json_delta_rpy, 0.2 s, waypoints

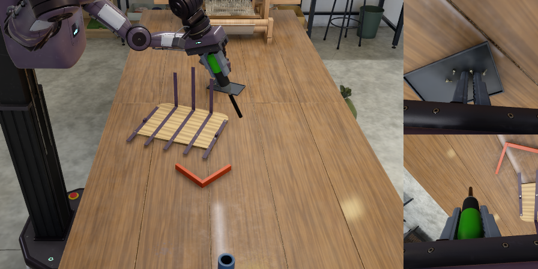R 582 -273 1145, 42 0 -91, -79 50 -36, 30. L 616 361 776, 7 6 -100, -59 81 0, 8. Base. Camera 532 -1312 1655, 0 82 -57, 100 0 0

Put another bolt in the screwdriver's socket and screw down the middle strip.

{"right": {"position": {"x": 0.1, "y": 0.1, "z": 1.3}, "rotation": {"roll": -0.1, "pitch": 0.2, "yaw": 0.4}, "grip": 0.00}, "left": {"position": {"x": -0.3, "y": -0.1, "z": 0.0}, "rotation": {"roll": 0.0, "pitch": 0.1, "yaw": 0.3}, "grip": 0.04}, "base": {"forward": 0.9, "left": 0.0, "turn_left": 0.0}}
